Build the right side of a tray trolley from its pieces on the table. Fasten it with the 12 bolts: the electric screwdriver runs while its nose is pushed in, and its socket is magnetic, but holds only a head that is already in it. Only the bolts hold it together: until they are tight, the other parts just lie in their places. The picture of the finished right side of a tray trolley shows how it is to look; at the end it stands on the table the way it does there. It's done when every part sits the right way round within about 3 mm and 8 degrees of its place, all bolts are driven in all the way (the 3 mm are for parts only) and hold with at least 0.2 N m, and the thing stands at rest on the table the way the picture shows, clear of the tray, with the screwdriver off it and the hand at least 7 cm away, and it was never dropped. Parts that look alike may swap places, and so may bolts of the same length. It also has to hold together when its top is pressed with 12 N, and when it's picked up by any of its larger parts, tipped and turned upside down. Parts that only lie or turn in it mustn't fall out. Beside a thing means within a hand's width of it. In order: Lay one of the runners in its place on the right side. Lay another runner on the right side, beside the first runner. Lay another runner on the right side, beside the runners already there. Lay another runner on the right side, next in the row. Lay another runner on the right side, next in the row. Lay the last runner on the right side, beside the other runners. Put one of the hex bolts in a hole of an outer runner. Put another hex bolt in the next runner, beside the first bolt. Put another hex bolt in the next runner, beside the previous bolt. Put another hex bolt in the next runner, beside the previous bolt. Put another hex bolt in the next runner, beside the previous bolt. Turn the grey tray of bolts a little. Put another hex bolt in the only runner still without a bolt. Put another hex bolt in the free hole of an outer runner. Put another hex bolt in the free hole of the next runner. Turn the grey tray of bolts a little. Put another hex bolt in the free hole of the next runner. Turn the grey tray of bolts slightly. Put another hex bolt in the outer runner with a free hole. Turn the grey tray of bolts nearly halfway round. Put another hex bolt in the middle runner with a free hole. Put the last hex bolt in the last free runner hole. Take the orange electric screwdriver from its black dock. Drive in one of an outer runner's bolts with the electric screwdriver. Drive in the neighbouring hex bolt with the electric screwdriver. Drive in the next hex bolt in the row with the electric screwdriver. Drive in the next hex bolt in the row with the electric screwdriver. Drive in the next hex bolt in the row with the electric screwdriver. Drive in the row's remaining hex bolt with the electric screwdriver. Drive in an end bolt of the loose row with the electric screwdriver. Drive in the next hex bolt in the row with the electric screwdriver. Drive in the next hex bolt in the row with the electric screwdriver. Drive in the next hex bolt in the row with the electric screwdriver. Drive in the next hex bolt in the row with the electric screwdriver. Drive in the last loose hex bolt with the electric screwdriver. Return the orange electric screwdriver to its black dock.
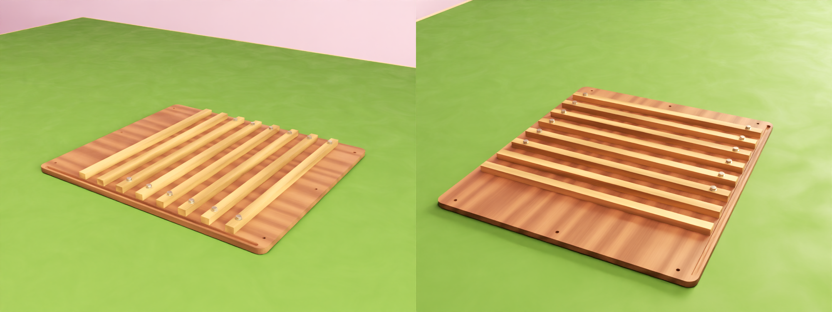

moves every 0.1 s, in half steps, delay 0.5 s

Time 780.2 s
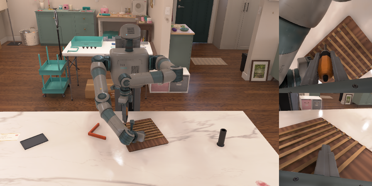C526 R509747590537546581591500459000e442697607 L479717585500600500524500597027e557650618

L500510502
L500512502
hold
L500510500
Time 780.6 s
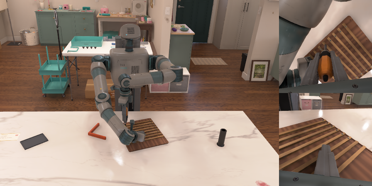C526 R509747590537546581591500459000e442697607 L479717585500600500524500597027e557650618

hold
hold
hold
hold
